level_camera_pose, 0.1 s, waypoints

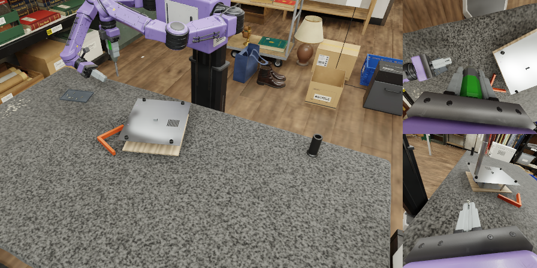R -483 805 1364, 84 36 -40, -25 -39 -89, 2. L -395 644 1324, 0 100 0, 68 0 -73, 33. Base. Camera 919, 1 65 76, 100 -1 0
R379701591584536460475461411002 L401661581500600500568500427033 B500500500

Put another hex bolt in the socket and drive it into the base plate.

R388700589582515445446491416002 L401661581500600500568500427023 B500500499
